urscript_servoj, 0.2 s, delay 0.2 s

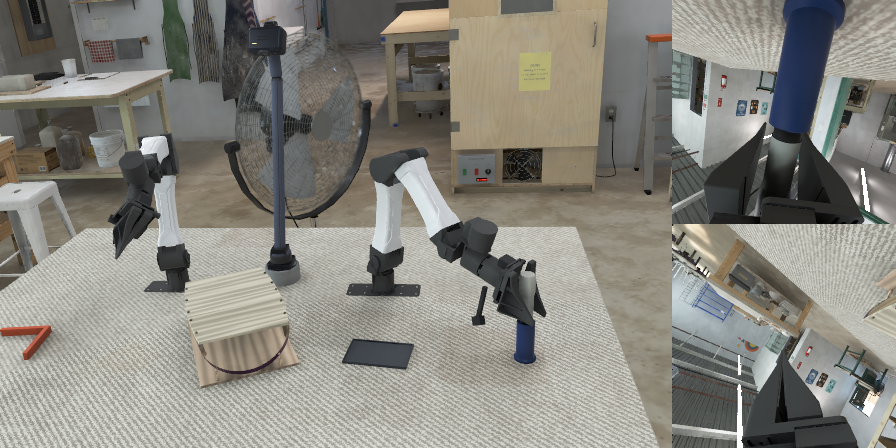R joints 17 -20 110 25 96 -42, 439 -235 282, 89 16 -42, -41 65 -64, 0. L joints -47 9 130 -33 96 2, 380 669 112, 57 77 -27, -80 59 0, 45. Camera 1657 535 852, -91 -20 -37, -18 98 -8
servoj([0.2939, -0.3409, 1.9178, 0.4278, 1.6768, -0.7288]) # right
rq_move(255) # right
servoj([-0.8203, 0.1490, 2.2727, -0.5718, 1.6813, 0.0332]) # left
rq_move(104) # left

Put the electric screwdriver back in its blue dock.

servoj([-0.8197, 0.1496, 2.2793, -0.5666, 1.6818, 0.0327]) # left
rq_move(43) # left
